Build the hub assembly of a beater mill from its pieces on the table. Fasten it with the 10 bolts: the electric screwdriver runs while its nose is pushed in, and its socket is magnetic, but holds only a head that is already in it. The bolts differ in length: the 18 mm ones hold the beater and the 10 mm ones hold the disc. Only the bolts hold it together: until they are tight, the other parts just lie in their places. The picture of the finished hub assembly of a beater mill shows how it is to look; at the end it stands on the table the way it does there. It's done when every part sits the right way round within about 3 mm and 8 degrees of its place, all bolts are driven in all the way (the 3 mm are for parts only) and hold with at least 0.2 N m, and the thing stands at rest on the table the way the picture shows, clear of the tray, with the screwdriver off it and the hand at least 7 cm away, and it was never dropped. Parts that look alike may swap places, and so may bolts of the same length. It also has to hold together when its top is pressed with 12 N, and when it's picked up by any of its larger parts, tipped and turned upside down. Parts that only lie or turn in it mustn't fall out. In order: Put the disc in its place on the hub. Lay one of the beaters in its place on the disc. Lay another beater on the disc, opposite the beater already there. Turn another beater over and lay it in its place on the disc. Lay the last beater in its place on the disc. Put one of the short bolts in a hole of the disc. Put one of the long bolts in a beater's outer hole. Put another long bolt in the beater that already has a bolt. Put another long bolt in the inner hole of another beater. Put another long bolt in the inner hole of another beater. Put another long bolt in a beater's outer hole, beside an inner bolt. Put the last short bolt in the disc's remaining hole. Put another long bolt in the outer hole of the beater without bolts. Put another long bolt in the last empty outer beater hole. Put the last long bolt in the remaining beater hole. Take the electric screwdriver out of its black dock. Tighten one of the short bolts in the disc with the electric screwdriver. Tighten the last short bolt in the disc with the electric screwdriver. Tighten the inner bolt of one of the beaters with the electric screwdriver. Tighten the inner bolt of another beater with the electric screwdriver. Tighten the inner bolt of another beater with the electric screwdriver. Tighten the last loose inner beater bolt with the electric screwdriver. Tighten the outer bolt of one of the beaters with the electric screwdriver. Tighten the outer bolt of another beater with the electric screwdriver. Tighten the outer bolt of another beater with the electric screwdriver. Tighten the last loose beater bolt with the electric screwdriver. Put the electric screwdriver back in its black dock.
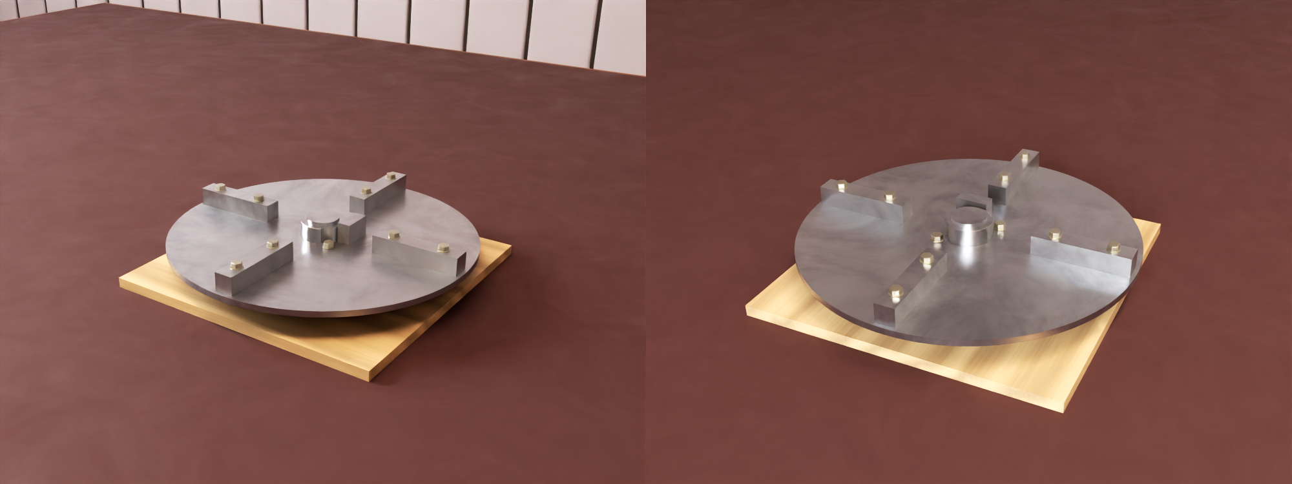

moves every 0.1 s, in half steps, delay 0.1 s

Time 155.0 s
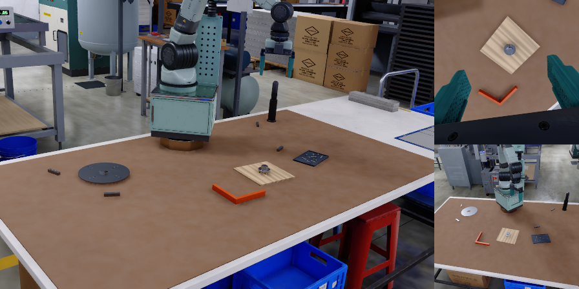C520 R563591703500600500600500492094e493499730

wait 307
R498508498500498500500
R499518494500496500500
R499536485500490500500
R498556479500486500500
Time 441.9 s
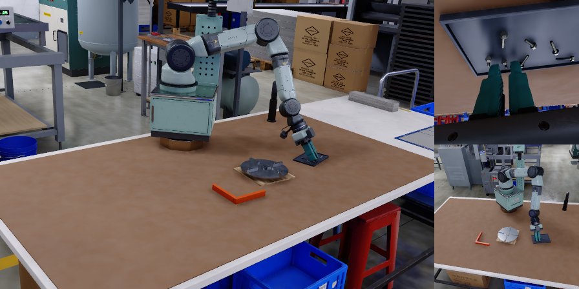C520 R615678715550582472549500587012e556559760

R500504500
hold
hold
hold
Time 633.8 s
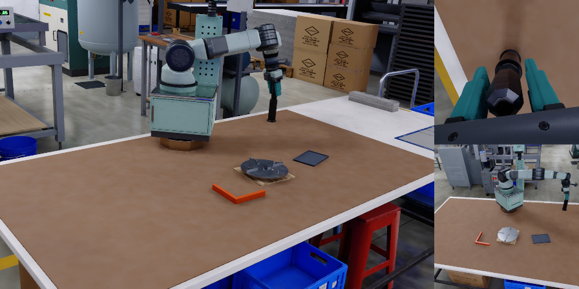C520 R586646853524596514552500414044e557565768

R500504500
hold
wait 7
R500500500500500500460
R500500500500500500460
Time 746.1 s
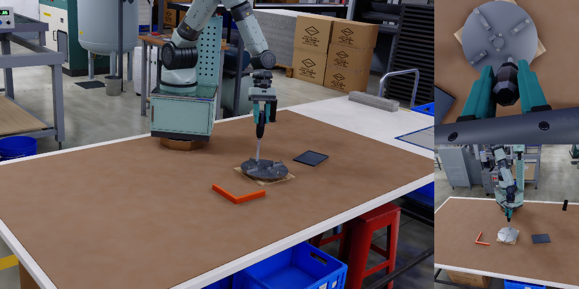C520 R553634687504596472401500485029e504510710

R498506498
hold
R498506500
hold
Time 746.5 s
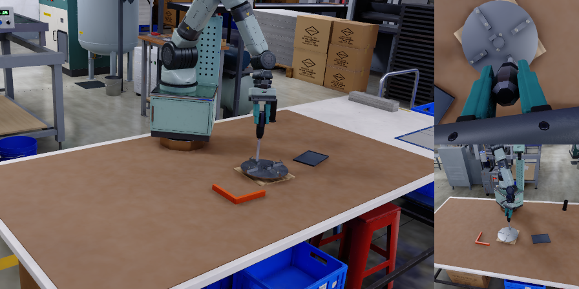C520 R553634687504596473401500484029e504510710

hold
hold
hold
hold
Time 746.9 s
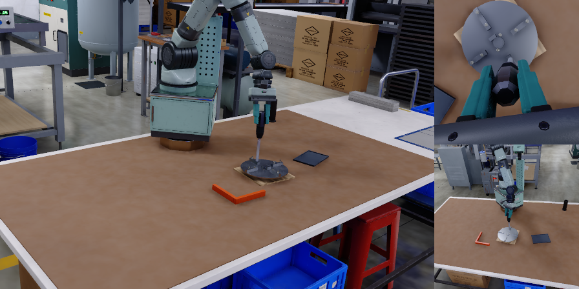C520 R553634687504596472401500485029e504510710

R500508498
hold
R498506500
hold
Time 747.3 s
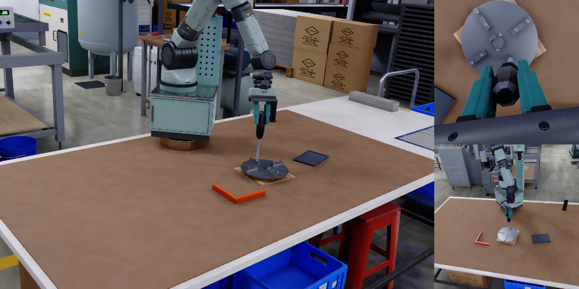C520 R553634687504596473401500485029e504511710

Re500506490
hold
hold
R500504500
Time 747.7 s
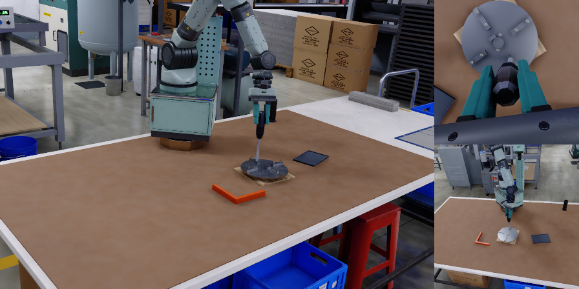C520 R553634687504596472401500485029e504511709

R498496500
R498486500
R498478498
R502474498
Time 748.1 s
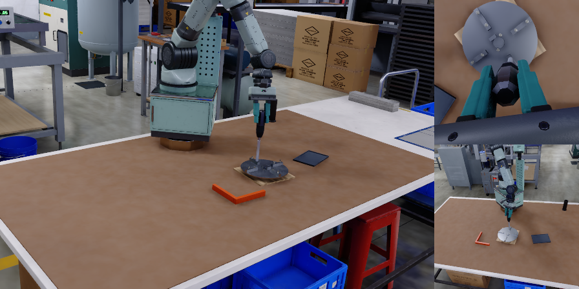C520 R553633687505596472401500485029e503510709

R508482500
R516490499
R535494499
R551496498
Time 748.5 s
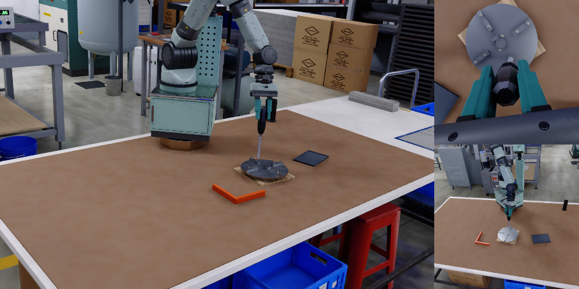C520 R554629686504596472401500485029e501509710

R558498497
R555498499
R539500500
R524500501
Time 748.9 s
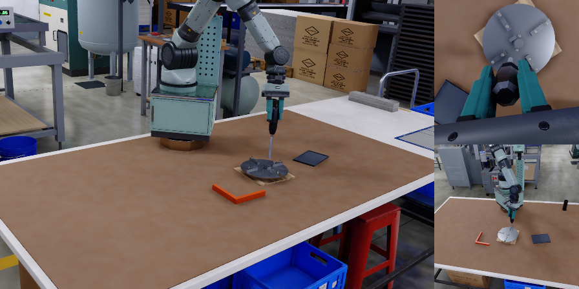C520 R566629686504596472401499485029e507514707

hold
hold
hold
hold
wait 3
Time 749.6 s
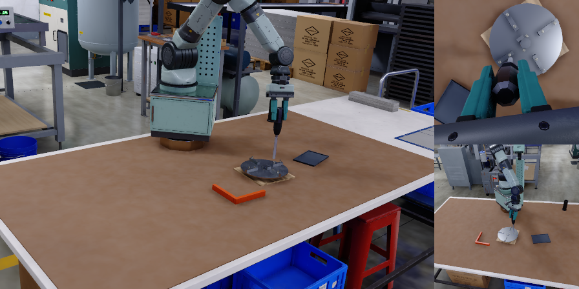C520 R569629686504596472401500485029e509515706

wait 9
R500500498
R501502494
R502502492
R502502490
R502504490
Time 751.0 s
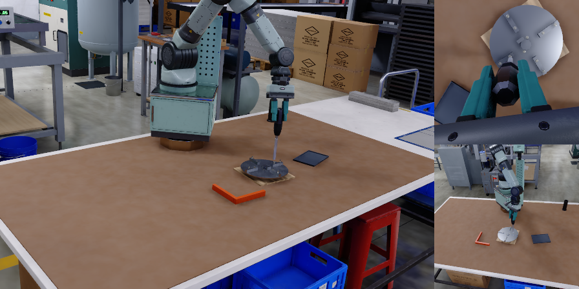C520 R569630685504596472401500485029e509515706

R501504494
R500502498
R500502500
R500502500
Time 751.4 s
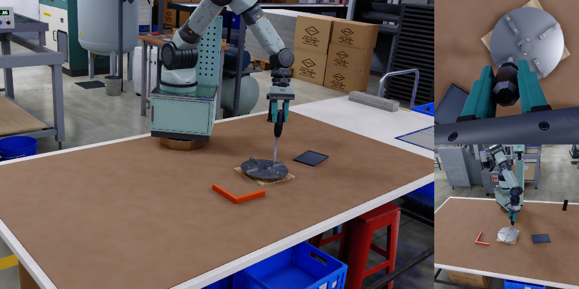C520 R569630684504596472401500485029e509516705

hold
R500500500
R500502500
hold
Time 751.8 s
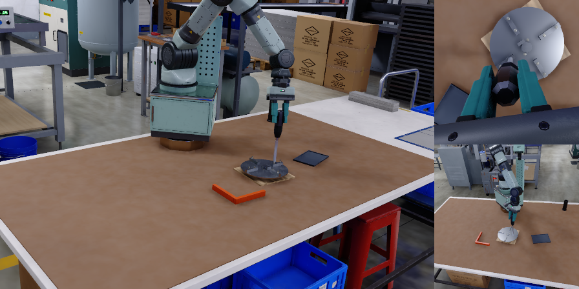C520 R569631684504596472401500485029e510516705

R500502500
R500502500
hold
hold
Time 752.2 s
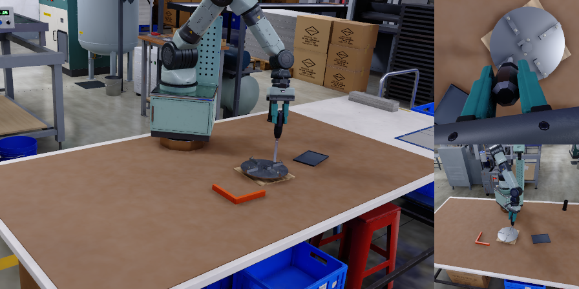C520 R569632684504596472401500485029e510517705

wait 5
R500504500
R500506498
R500508498
R498508498
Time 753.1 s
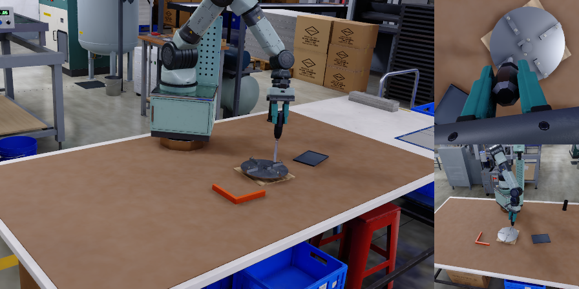C520 R569632684504596472401500485029e510517704

hold
R498506500
hold
R500506500
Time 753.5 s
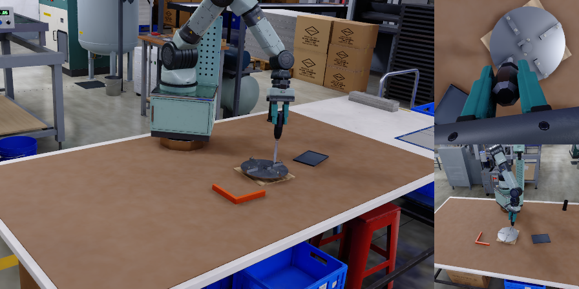C520 R569632684504596472401500485029e510517704

R500508500
hold
hold
hold
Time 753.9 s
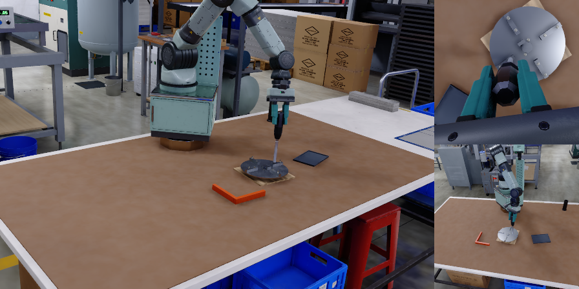C520 R569632684504596472401500485029e511517704

hold
R498508500
hold
hold
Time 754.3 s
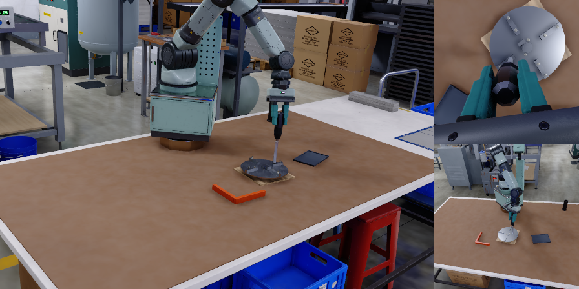C520 R569633684504596472401500485029e511517704

hold
hold
R500508498
hold
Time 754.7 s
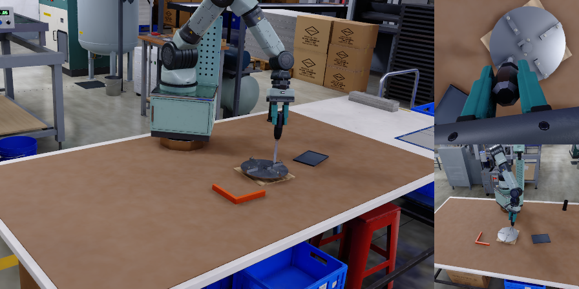C520 R569633684504596472401500485029e511517704

hold
R498506500
R498508500
hold
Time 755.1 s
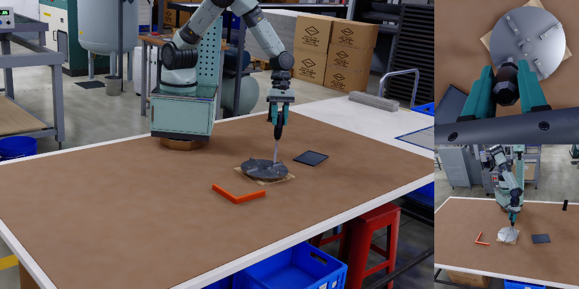C520 R569633683504596472401500485029e511517704

hold
hold
hold
hold
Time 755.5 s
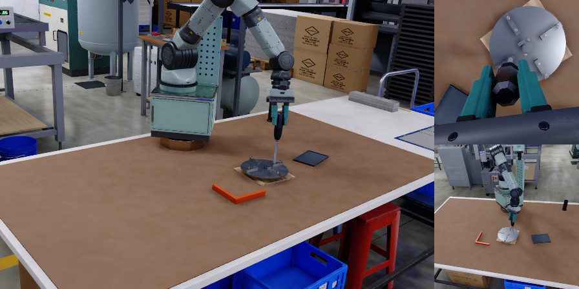C520 R569633684504596472401500485029e511517704

R500508500
hold
hold
hold
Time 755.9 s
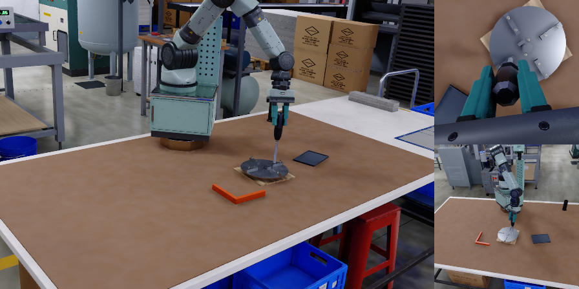C520 R569633684504596472401500485029e511518704

R498508500
hold
hold
hold
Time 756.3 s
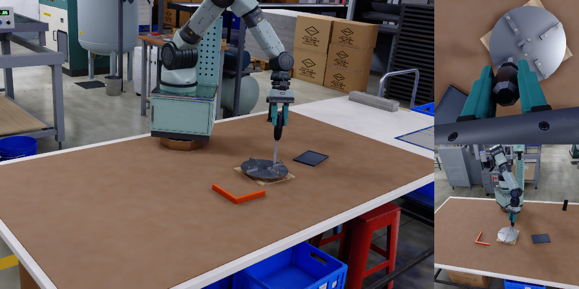C520 R569633684504596472401500485029e511518704

hold
R500508498
hold
R498508500
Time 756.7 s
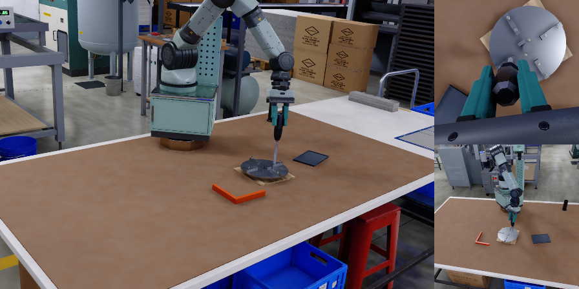C520 R570634683504596472401500485029e511518704

hold
hold
hold
hold
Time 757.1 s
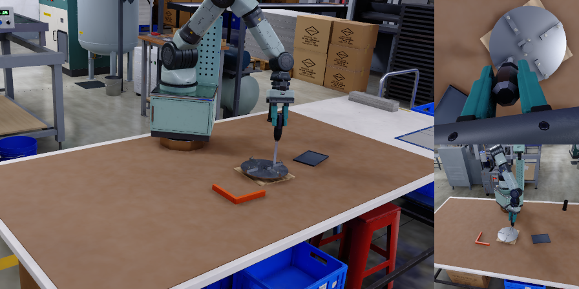C520 R569634684504596472401500485029e511518704

R500508500
hold
hold
hold
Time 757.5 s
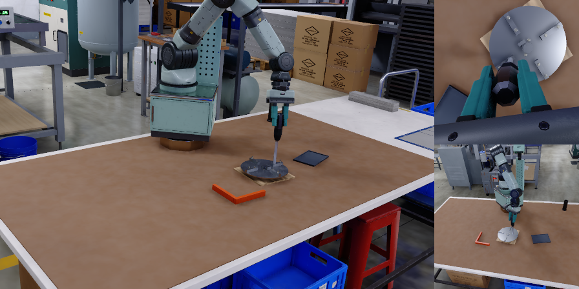C520 R569634684504596472401500484029e511518704

hold
R498508500
hold
hold
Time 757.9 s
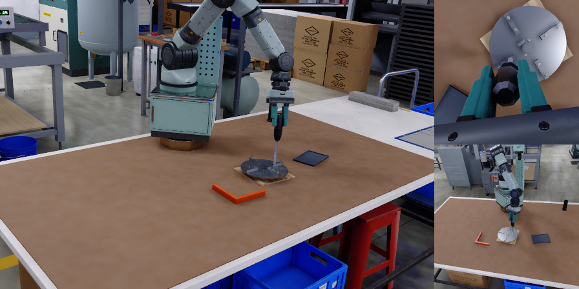C520 R569634684504596472401500485029e511518704

hold
hold
hold
hold
hold
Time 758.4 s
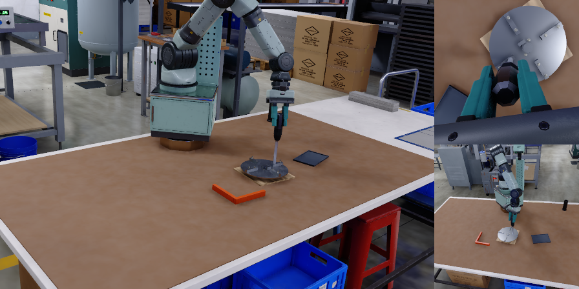C520 R569634684504596472401500485029e511518704

hold
R500510500
hold
hold
R498508498
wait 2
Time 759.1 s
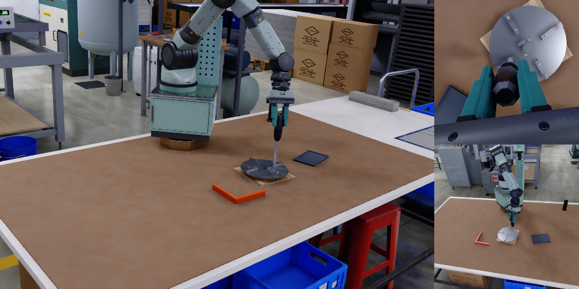C520 R569634684504596472401500485029e511518704

Re509500508
hold
hold
hold
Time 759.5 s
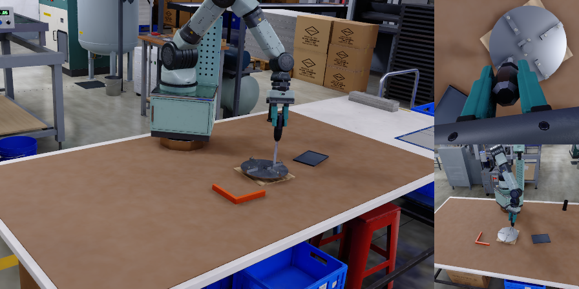C520 R569634683504596472401500485029e512518705

hold
hold
hold
hold
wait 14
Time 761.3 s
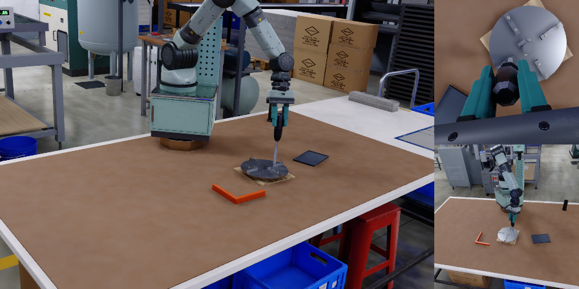C520 R569634683504596472401500485029e512518705

hold
hold
hold
hold
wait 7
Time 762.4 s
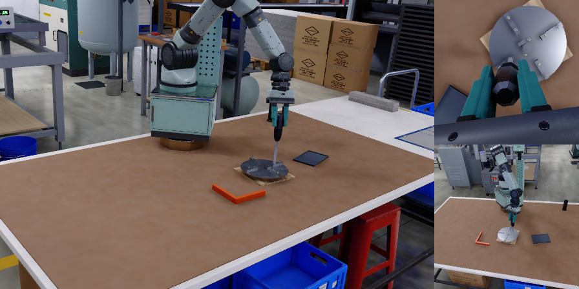C520 R569634683504596472401500485029e512518705

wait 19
R498500500
R500492500
R500484500
R500476500
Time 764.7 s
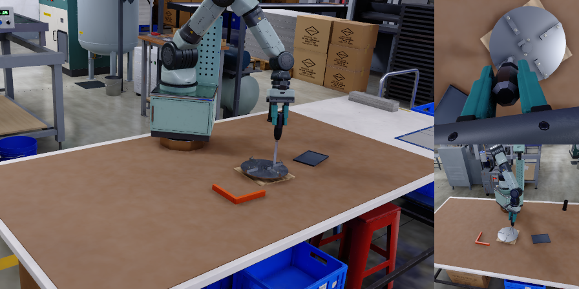C520 R569633684504596472401500485029e511517705

R502476502
R505488505
R510496512
R516498520
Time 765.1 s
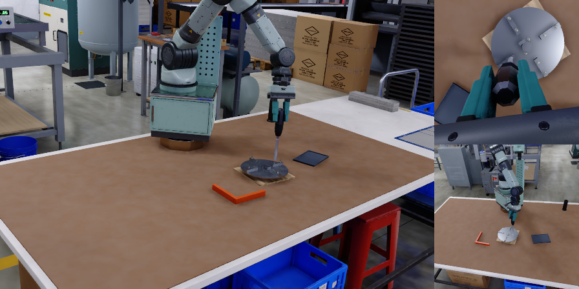C520 R570629684504596472401500485029e510516706

R520498522
R520498522
R516498522
R511498515
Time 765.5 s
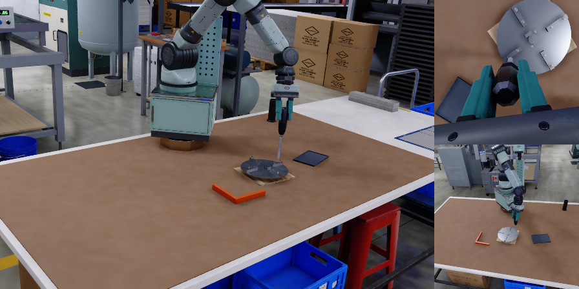C520 R574629689504596472401500485029e512516708

hold
hold
hold
hold
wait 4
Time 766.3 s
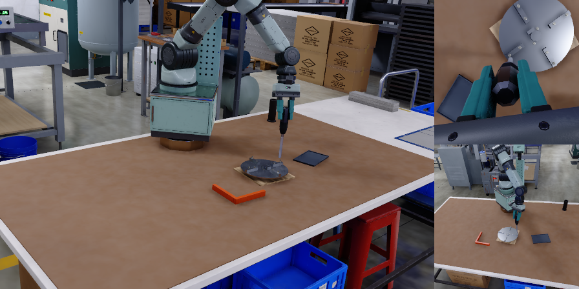C520 R575629690504596472401500485029e513517708

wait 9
R500500498
R501502496
R502502492
R502502490
R502502492
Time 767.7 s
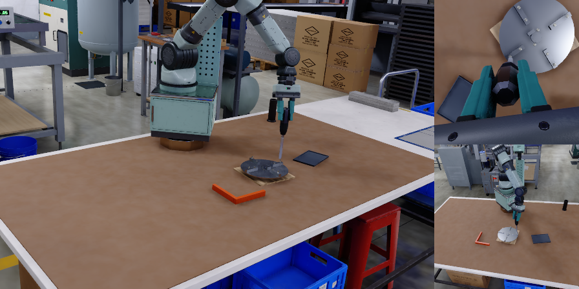C520 R575630689504596472401500485029e514517708

R501502496
R500502498
hold
R500502500
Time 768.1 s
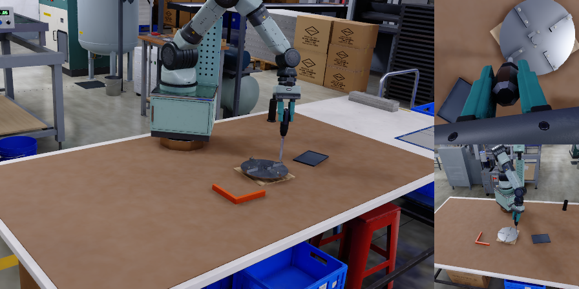C520 R575631688504596472401500485029e514518707

hold
R500502500
hold
R500502500
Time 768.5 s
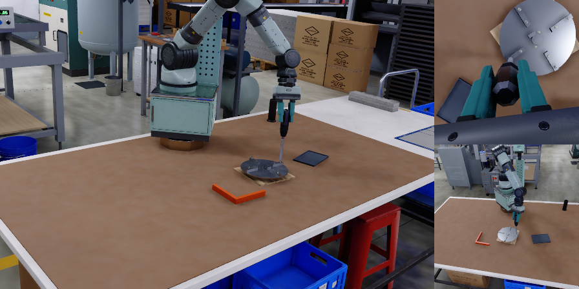C520 R576631688504596472401500485029e514518707

R500502500502500500500
hold
hold
R500500502
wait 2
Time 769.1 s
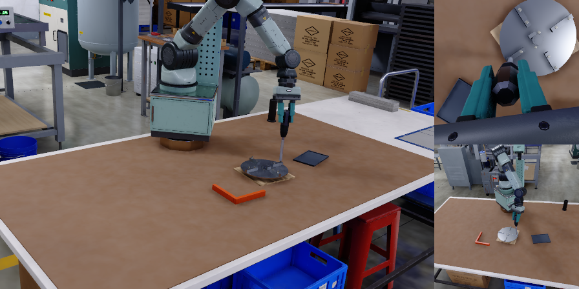C520 R576631688504596472401500485029e515518707

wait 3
R500504500
R500506498
hold
R498506500
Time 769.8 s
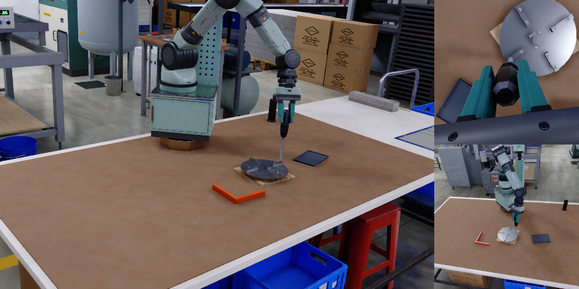C520 R576632688504596472401500485029e515518706

R500506500
R500506500
hold
R498508500
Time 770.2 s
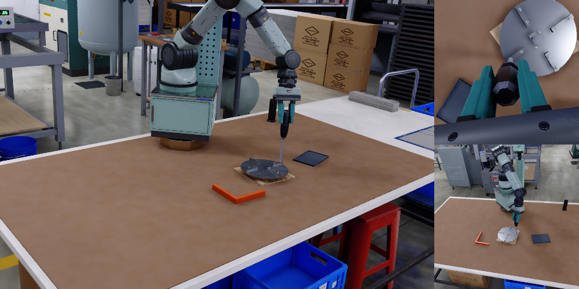C520 R576632688504596472401500485029e515519706

hold
hold
hold
R500506500
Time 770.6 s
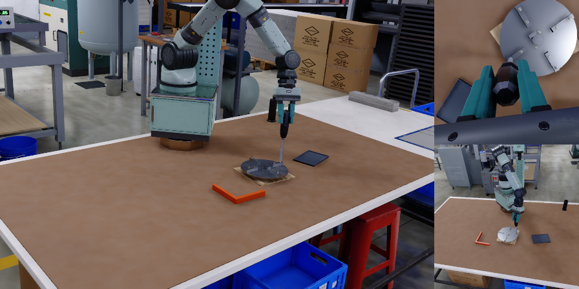C520 R576632688504596473401500485029e515519706

hold
hold
R498508500
hold
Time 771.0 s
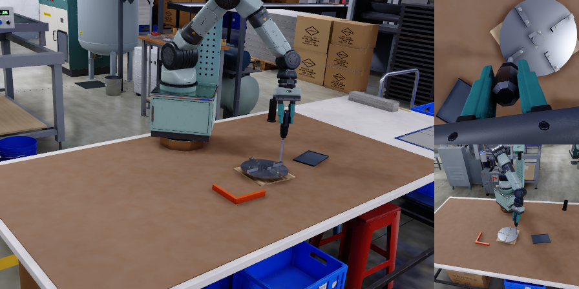C520 R576632688504596473401500485029e515519706

hold
hold
hold
R500506500
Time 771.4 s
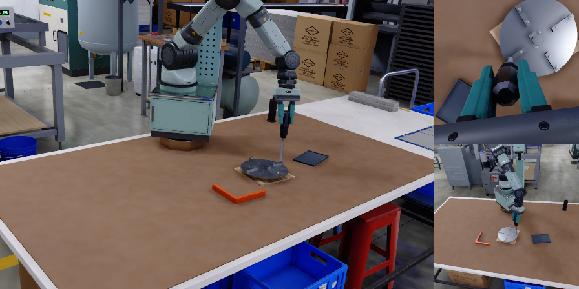C520 R576633688504596473401500485029e515519706

hold
R500508500
hold
hold
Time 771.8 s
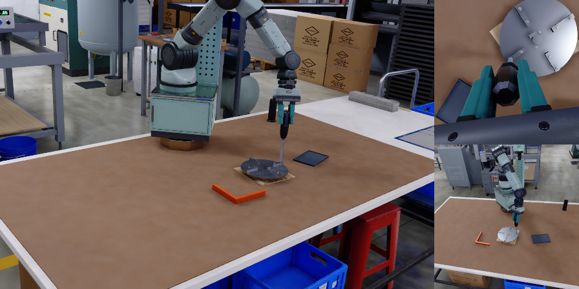C520 R576633688504596472401500484029e515519706

hold
hold
hold
hold
